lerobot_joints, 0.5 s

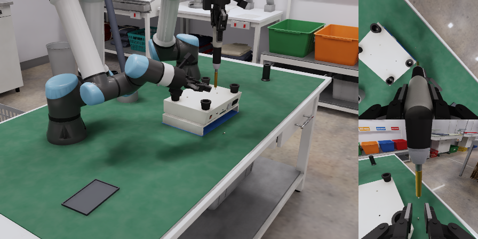R joints -9 5 146 191 31 -46, 496 -143 213, 46 79 -40, 87 -50 0, 20. L joints 37 28 48 77 90 83, 521 -100 398, 1 -1 -100, 71 -70 1, 34. Camera 1165 -1284 704, -51 75 -43, 83 56 1
{"right_j1.pos": -9.1, "right_j2.pos": 5.3, "right_j3.pos": 145.8, "right_j4.pos": 191.4, "right_j5.pos": 31.3, "right_j6.pos": -46.1, "right_grip.pos": 23, "left_j1.pos": 37.4, "left_j2.pos": 27.7, "left_j3.pos": 47.9, "left_j4.pos": 76.7, "left_j5.pos": 90.3, "left_j6.pos": 82.7, "left_grip.pos": 40}

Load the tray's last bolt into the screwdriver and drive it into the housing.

{"right_j1.pos": -10.8, "right_j2.pos": 2.3, "right_j3.pos": 146.8, "right_j4.pos": 186.7, "right_j5.pos": 30.4, "right_j6.pos": -49.0, "right_grip.pos": 23, "left_j1.pos": 37.4, "left_j2.pos": 27.8, "left_j3.pos": 47.7, "left_j4.pos": 76.6, "left_j5.pos": 90.3, "left_j6.pos": 82.7, "left_grip.pos": 29}
